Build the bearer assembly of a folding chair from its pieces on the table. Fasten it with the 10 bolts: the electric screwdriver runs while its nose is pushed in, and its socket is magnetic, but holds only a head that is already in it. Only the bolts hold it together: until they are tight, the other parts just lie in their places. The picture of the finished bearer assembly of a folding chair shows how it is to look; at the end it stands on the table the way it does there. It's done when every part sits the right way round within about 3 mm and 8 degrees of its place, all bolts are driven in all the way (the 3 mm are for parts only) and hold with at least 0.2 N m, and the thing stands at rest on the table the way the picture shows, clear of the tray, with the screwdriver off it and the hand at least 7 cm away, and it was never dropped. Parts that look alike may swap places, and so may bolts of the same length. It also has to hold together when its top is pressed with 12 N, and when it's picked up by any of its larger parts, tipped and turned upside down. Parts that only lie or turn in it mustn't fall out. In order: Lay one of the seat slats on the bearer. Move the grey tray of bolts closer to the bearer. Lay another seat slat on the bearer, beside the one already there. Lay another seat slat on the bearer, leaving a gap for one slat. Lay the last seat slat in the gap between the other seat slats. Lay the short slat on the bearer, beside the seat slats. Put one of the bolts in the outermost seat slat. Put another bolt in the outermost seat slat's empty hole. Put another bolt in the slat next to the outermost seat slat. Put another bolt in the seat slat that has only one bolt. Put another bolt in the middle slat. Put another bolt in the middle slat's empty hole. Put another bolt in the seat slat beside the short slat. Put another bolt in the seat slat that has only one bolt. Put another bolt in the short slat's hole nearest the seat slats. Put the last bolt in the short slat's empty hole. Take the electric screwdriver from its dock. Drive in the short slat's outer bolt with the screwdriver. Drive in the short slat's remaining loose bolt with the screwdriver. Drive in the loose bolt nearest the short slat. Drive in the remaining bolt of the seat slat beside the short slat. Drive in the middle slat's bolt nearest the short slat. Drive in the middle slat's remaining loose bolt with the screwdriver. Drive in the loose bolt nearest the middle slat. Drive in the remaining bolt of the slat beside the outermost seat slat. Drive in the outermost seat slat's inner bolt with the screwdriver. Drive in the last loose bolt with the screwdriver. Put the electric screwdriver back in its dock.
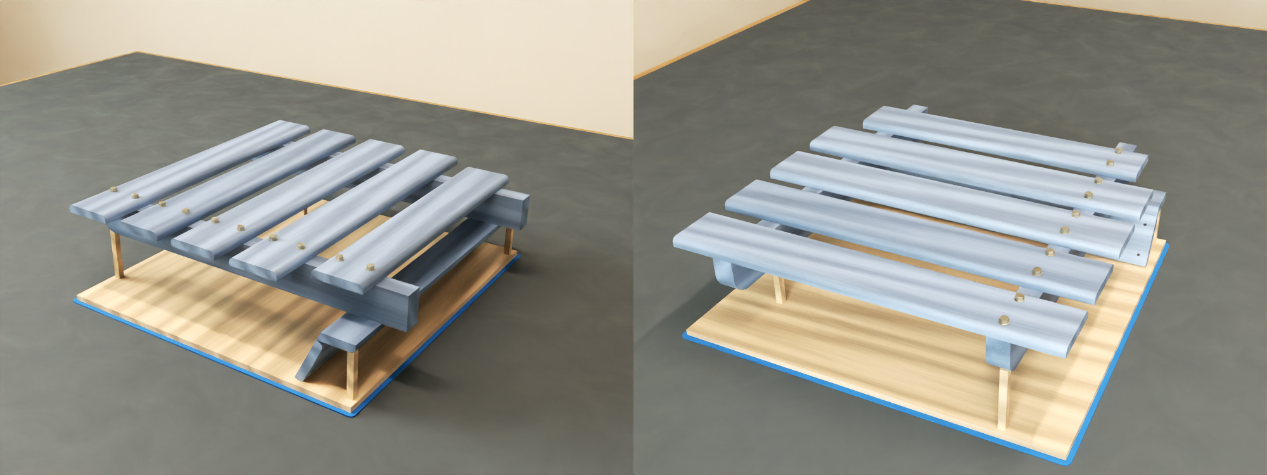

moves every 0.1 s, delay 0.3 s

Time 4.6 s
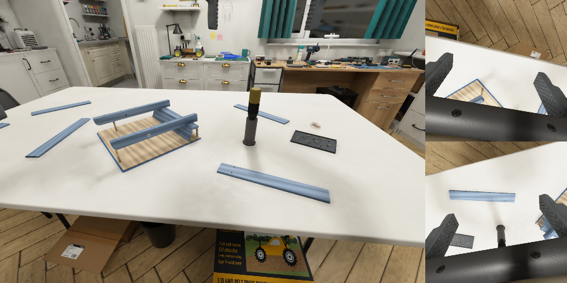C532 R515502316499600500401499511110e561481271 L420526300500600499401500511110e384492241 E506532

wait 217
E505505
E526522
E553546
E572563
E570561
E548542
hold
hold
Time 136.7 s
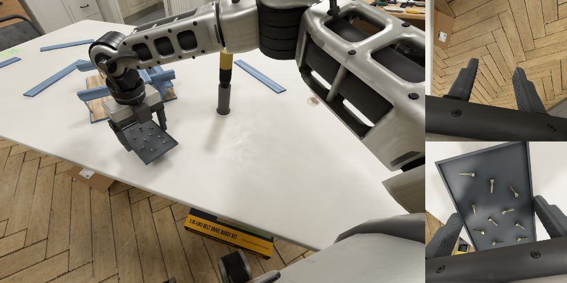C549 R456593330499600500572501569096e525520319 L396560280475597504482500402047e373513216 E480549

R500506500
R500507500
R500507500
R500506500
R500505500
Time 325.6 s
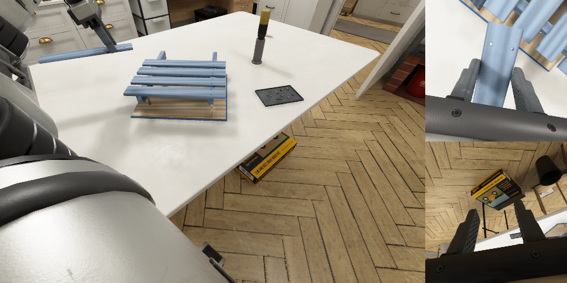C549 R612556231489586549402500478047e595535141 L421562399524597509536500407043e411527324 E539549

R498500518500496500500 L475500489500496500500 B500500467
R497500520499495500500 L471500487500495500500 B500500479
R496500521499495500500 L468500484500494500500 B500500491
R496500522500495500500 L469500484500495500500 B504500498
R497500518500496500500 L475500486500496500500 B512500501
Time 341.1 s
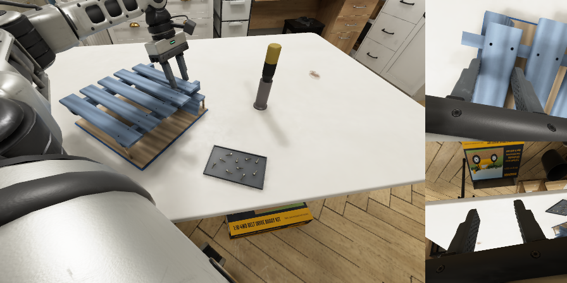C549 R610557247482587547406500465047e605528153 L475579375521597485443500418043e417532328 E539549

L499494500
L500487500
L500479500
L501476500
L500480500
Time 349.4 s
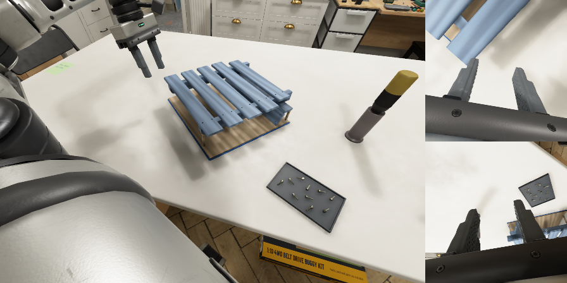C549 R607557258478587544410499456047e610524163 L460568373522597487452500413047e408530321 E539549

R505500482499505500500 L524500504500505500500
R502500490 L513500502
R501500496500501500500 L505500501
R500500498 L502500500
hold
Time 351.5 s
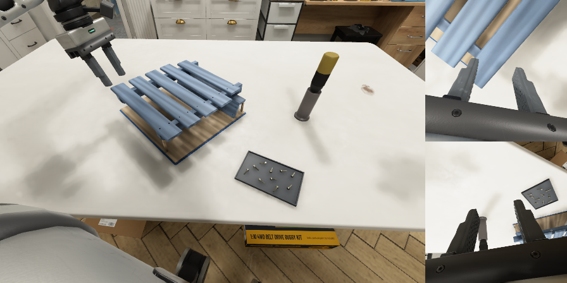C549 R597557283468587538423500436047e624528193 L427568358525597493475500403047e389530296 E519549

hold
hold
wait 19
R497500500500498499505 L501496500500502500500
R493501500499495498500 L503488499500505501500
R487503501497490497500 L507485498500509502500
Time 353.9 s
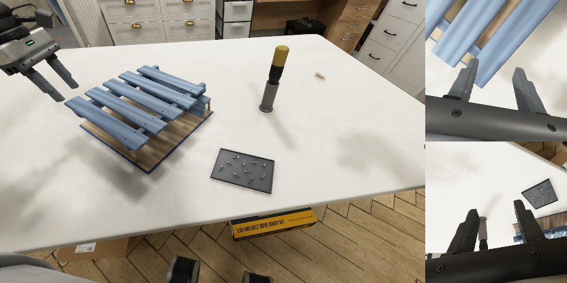C549 R588557297462587533433500425047e628528211 L409568347526597497489500401047e380531279 E511549

R482504502496486496500 L511489497501514502500
R479504502496484494505 L513495497501518503500
R478504502497483494500 L512498496501519503500
R477504503497482494503 L513499496501520503500
R477504503497482493500 L513500497501520503500
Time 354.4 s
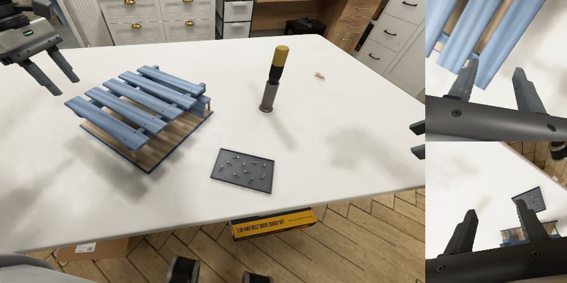C549 R581558297463590521449500414057e628526221 L413562345522597493469500405047e382530282 E511549

R478504503498483493504 L513500497501519503500
R479504503499483493500 L513500497502519503500
R479504503499483493504 L513499497502519503500
R479505503499483493500 L513500497502519502500
R479505504499483493504e488490528 L513500497502519502500
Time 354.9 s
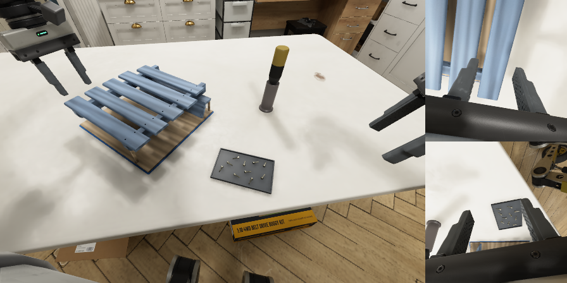C549 R570560299469595508476500403064e627522234 L419562344514598489440500420047e384530285 E511549

R480504504500482493500 L513500497503519502500e503497504
R480502505501482493504e486491527 L514499498503519502500
R480503505501483493500 L514499498503519501500
R479505505501483493504 L514501498502519501500
R478503505502483494500 L513499497503519501500e503496503
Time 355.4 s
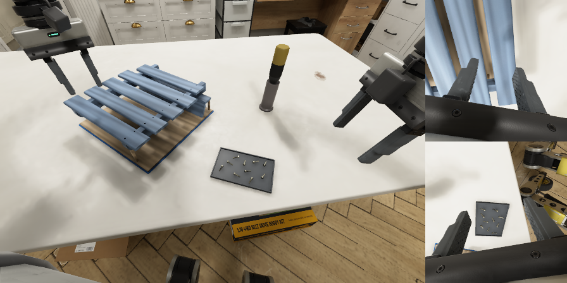C549 R559562301482598498508500400076e621517249 L426562342506599491416500446047e386530288 E511549

R478504505503483494504 L513500497503519501500
R479504506503483494500 L514500498503519501500
R479504506503483494504 L514501498503519500500
R479503506504483494500 L514500497503519500500
R478503506504482494504 L514500497503519500500
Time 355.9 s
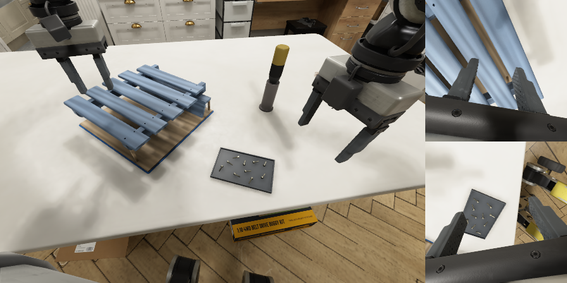C549 R547564304496600498542500409084e610513266 L434561341501600495402500482047e389528291 E511549

R478503506505482494500 L515500498503519500500
R479503506505483495504 L515500498503519499500
R479503506505483495500 L515499498503519499500
R478502507505483496503 L515499497503519499500
R477502507506483496500 L515499497504519499500
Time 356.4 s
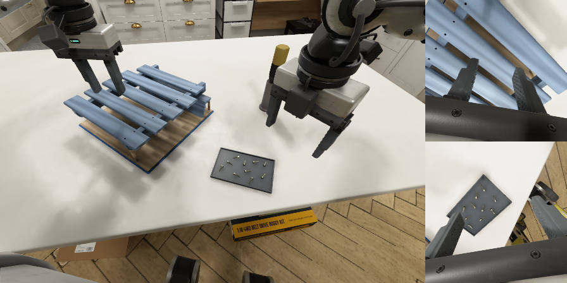C549 R536566307506600505567500425096e601511274 L441561339500600501401500514047e390529292 E511549

R478502507506483496504 L515498498503519499500
R479503507506483497500 L514499498503519498500
R481502506505485498500 L515500498503519498500
R485502504504489498500 L515499498503519498500
R491501503503494499500 L515499498502519498500e503498503
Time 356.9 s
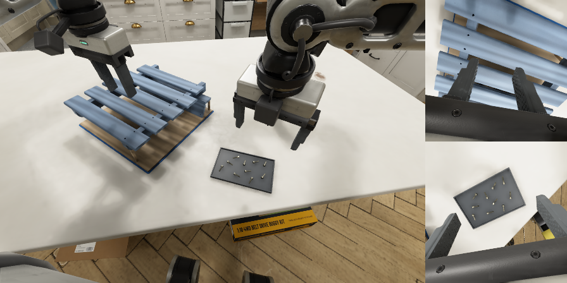C549 R524567311510598519588500453103e588509283 L450561338504600506414501550047e392529294 E511549

L515500497502519498500
R499500500501499500505 L516500497502519497500
L516499497502519497500
L515499498502519497500
R500500500500500500497 L515499497502519497500
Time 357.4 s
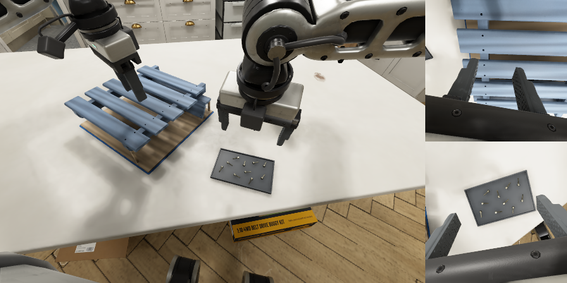C549 R519569312509597524593500463103e585509284 L457561336510599508434500575047e393530296 E511549

L515500496501519497500
L515500496501519497500
L515500496501519497500
L515500496501519497500
L513500497501516497500
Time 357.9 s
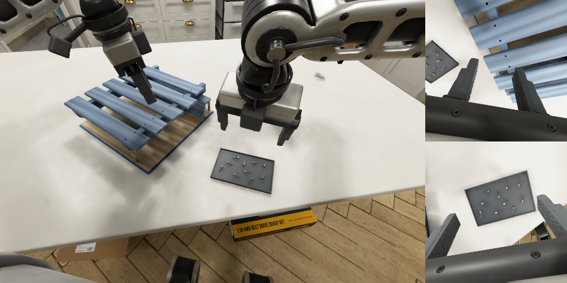C549 R519569312510596525593500463105e585509284 L465561335518598506464501593047e395531298 E511549

L510500498500512498500
L506500498500508498500
hold
L500500500
hold
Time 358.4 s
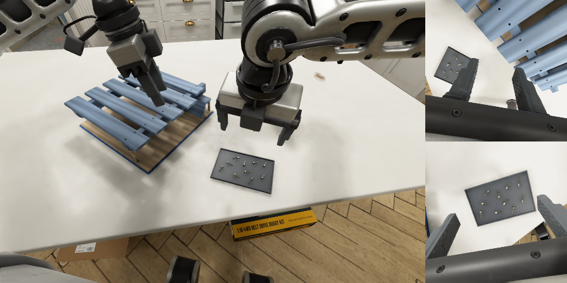C549 R519569312510596525593500463105e585509285 L472561333524597501492501600047e399532300 E511549

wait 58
R500500500499500501495
R499501500498497501500
R498504500497493501491
R497507500495489501500
R496509500494486502491
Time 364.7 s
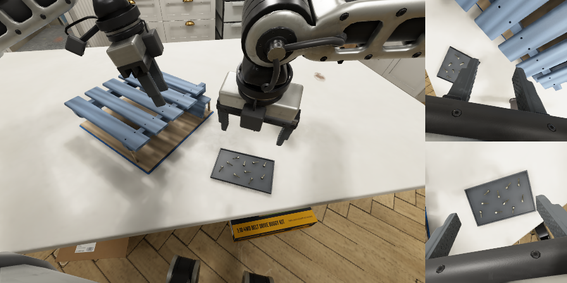C549 R519569312509597524593501463100e585510284 L472561333525597501494501600047e399533300 E511549

R496509500493484502500
R496509500492484501490
R496509500492484501500
R496510499492483500491
R497509499493483500500
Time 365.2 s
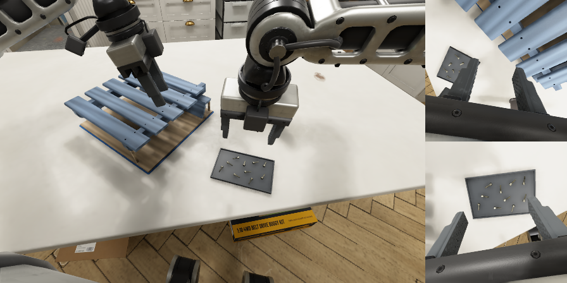C549 R518572312502599516599501483082e586514285 L472561333525597501494501600047e399533300 E511549

R497509499493484499491
R497508500493484499500
R496509500492484498490
R497509500492484498500
R498509500493484497491
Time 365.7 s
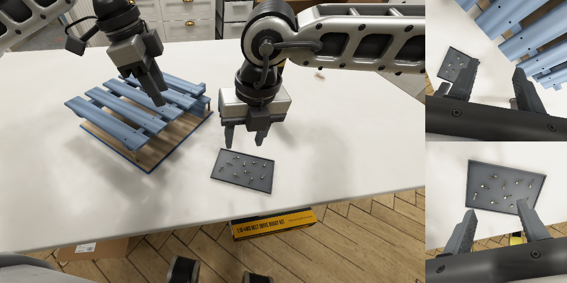C549 R516577312500600501599500517054e584520287 L472561333525597501494501600047e399533300 E511549

R498509500493483497500
R498509500493483497491
R498509501494484496500
R498509501494484496491
R499509501494484495500
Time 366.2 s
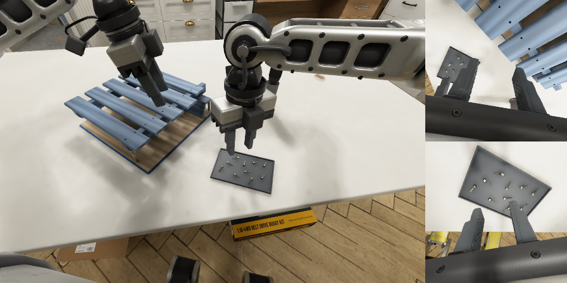C549 R514582312505599489590500543035e578523290 L472561333525597501494501600047e399533300 E511549

R499509501494484495492
R499510501495484495500
R499512500496485495500
R499514500497489496500
R499513501498493497500
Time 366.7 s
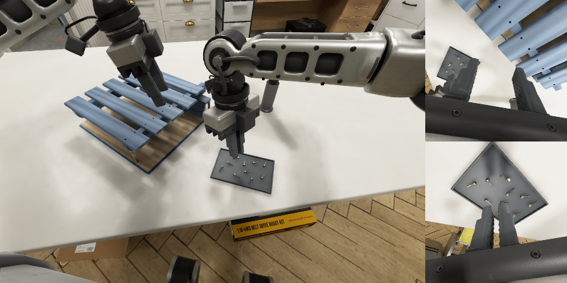C549 R513587312519596480572500570009e567526293 L472561333525597501494501600047e399533300 E511549

R500508501
R500503500500499500503
R500501500500500500503
R500500500500500500497
hold
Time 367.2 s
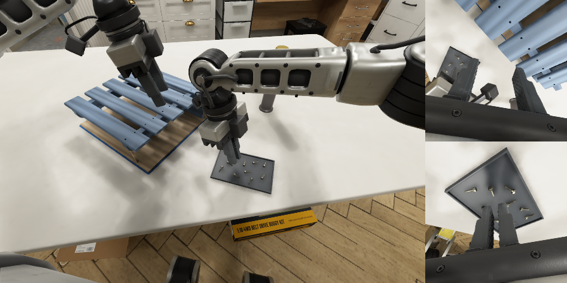C549 R513593313527594480560500580009e563529294 L472561333525597501494501600047e399533300 E511549

hold
hold
hold
hold
hold
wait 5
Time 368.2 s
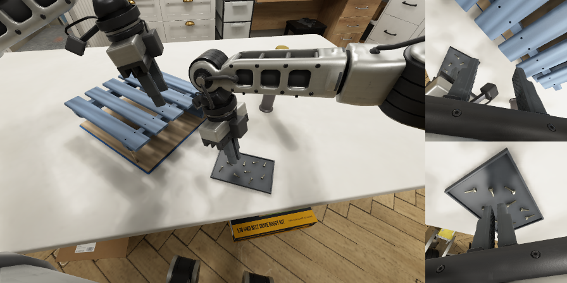C549 R513593313527594480560500580006e563529294 L472561333525597501494501600047e399533300 E511549

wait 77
R499501500
R499506500500499500500
R499511499500498500500
R500512500500498500500
R501510500500498500500
R501509500
R501508499
hold
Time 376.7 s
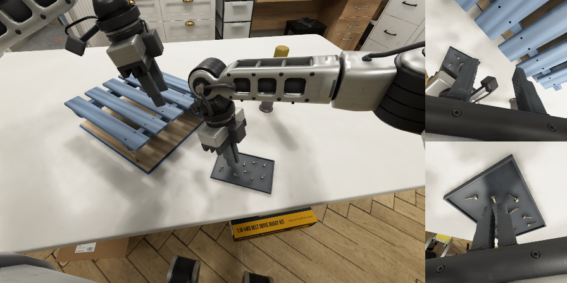C549 R513597313527594480558500581006e562531294 L472561333525597501494501600047e399533300 E511549

R500502500
R500502500500500500497
hold
hold
hold
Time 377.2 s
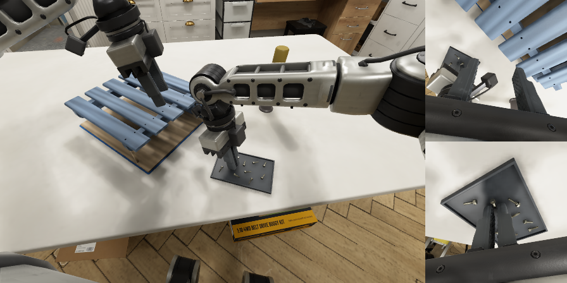C549 R513599313527594481558500582005e562532294 L472561333525597501494501600047e399533301 E511549

hold
R500502500500500500497
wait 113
R500501500
R500493502501499502500
R500485504503498505500
R499483507506495509500
R498486509507493512500
R496490511508493513500
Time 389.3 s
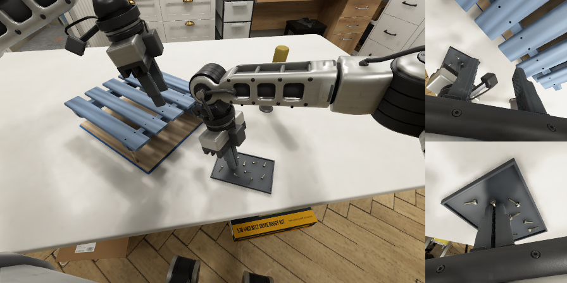C549 R513597313526595482557500582002e564530294 L472561333525597501494501600047e399533300 E511549

R496493512508493514500
R496495512507492515500
R496495512507492515500
R496496511507492515500
R496495510506493515500
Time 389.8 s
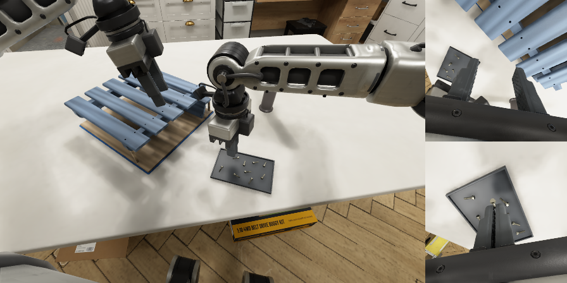C549 R512591318507600496548500588002e574528292 L472561333525597501494501600047e399533300 E511549

R496495509505493516500
R496494509506492516500
R496494510505492516500
R496494510504492516500
R496494510504492516500
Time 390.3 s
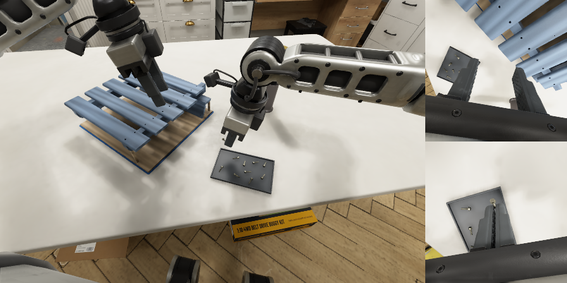C549 R509588324476597508533501594002e588533286 L472561333525597501494501600047e399533300 E511549

R496494509504493516500
R496493508503493516500
R496493509502492516500 L502500500500500501495
R496493509502492516500 L509500500
R496493509502493517500 L519500501500500501486e513496510
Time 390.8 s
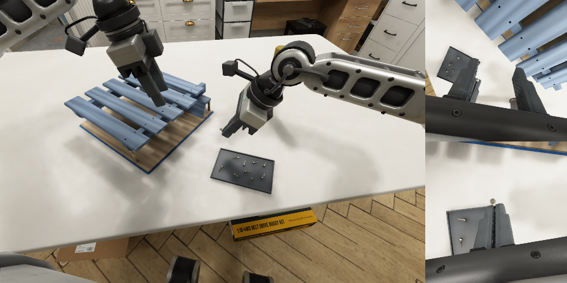C549 R507585328451586510521500598002e594540282 L472561333525597501494501600047e399533300 E511549

R497493508501493517500 L530501503
R498493508501492516500 L539501504500500501490
R497493507501492516500 L544501504
R497492506500493515500 L545502504500500501491
R498493504500495512500 L543507504500500501500
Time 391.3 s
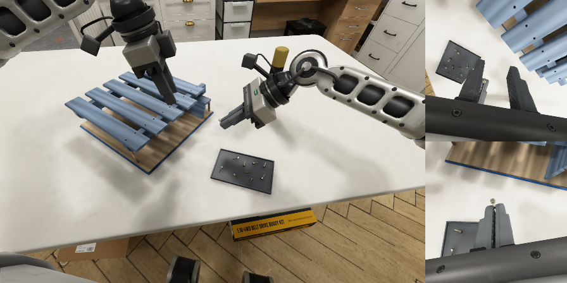C549 R506581333426567504507501600002e596550279 L479562333524597501494501600032e404532305 E511549

R499495503500496508500 L537512504500500501500
R499498502500498504500 L523516503
L510516501e506504502
Re501499501 L502510500
hold
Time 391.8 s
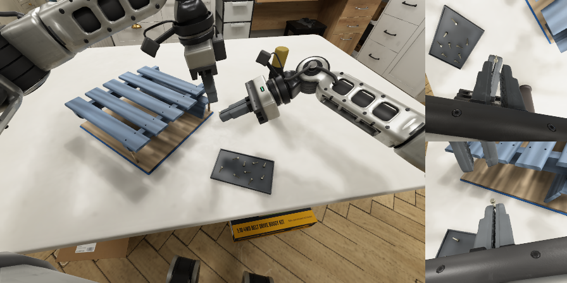C549 R505578336413548496495500600002e592557278 L502564335521598500494501600013e424532314 E511549

hold
hold
hold
L500500500
hold
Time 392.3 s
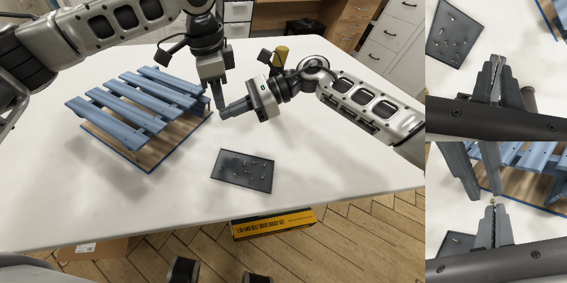C549 R505577336412547495495500600002e592557278 L504568335521598500494501600013e426532314 E511549

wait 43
L499503501
L499508502
L498512502
L499511501
L499507500
hold
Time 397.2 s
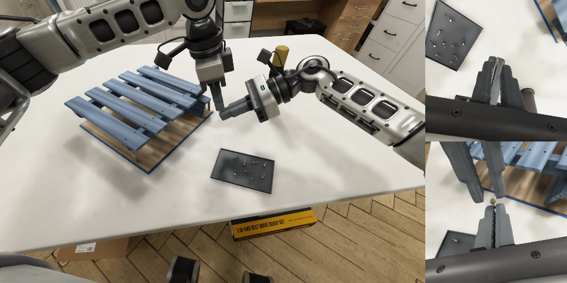C549 R505577336412547495495500600002e592557278 L504570336521598500494501600013e425533314 E511549

hold
L501500500500500500488
hold
L500500500
hold
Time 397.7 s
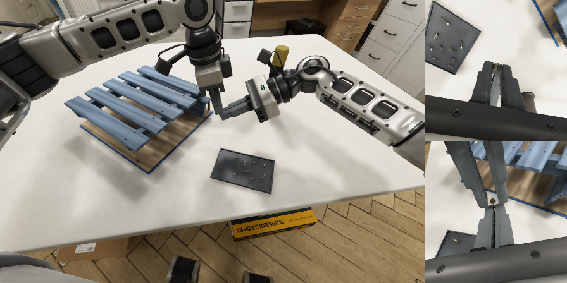C549 R505577336412547495495500600002e592557278 L504573336521598500494501600010e425534314 E511549

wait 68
R500500500500500501514
R500500500500500501506
R502500500500500500500 L500499500
R510500500500499498500 L497493499
R520501499500498497500 L491485497
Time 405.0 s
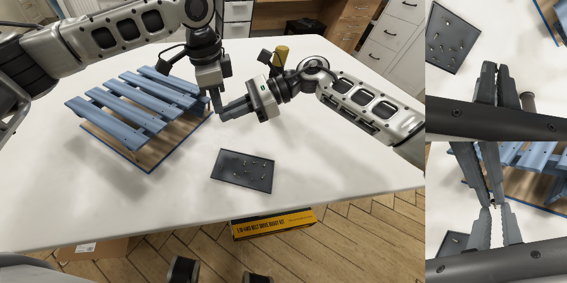C549 R505577336412547495495500600016e592557278 L504573336521598500494501600005e425534314 E511549

R522503495501496492500 L477487492
R518506490502493487500 L462493487
R512507486502490484500 L453499483
R510507485502490483500 L452499482
R509506485503490483500 L453500481
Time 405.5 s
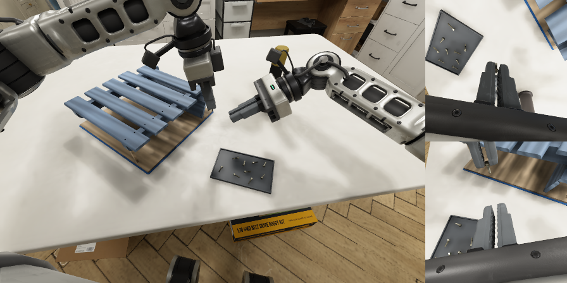C549 R512578335416554492490500600006e594555277 L497568334521598501494500600005e421533313 E511549

R509506486504490484500 L452500481
R508506486505490484500 L453500482
R509505486505490484500 L454499482
R509505487506490484500 L454500482
R510505487506491484500 L456502483
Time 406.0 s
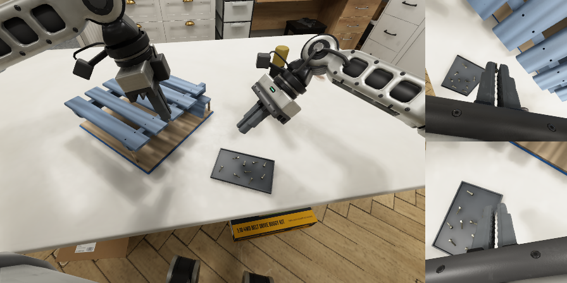C549 R517582327438577482473500596006e595547280 L472568324522598501494500600005e398534299 E511549

R509505487507491485500 L468508487
R509505489507490485500 L482513492
R509505489508490485500 L493511497
R509504489508490485500
R510504489509490486500
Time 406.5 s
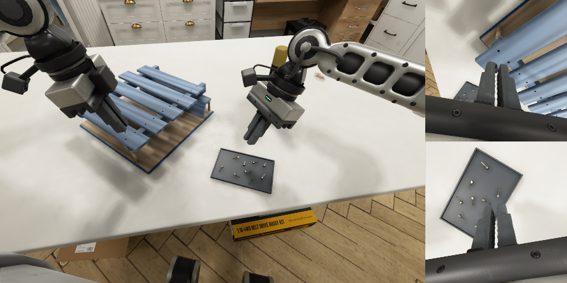C549 R522584320466593484456499590006e595539282 L451570316522598501494501600005e380533279 E511549

R509504489509490487500
R509503489510491487500
R508503489510491487500
R508503490511490487500
R508504490511490487500
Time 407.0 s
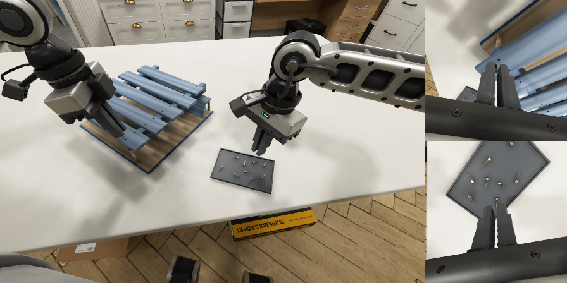C549 R527587314494600496440499580006e594534283 L450572316522598500494501600005e379533277 E511549

R508504491512491488500e497489502
R508505491511491489500
R505509493509493492500
R503513495506495495500
R501509497
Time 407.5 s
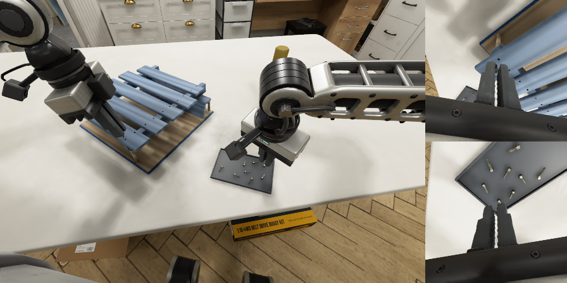C549 R531589308517596520426499567006e592528284 L450572316522598500494501600005e379533277 E511549

hold
R500500500
hold
hold
hold
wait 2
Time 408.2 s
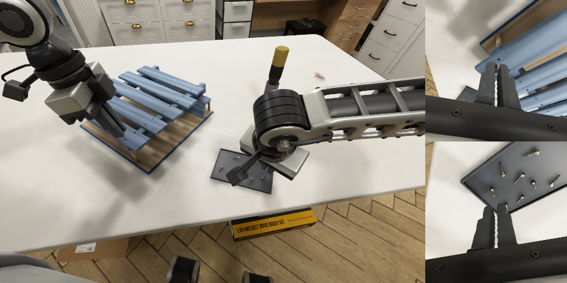C549 R532593307521594526423499564006e592529284 L450572316522598500494501600005e379533277 E511549

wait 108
R500503500 L500502500
R500508500 L499506502
R499511499500499500500 L499509502
R499512500 L499507501
R500511500 L500504500
R501509500
R501505500
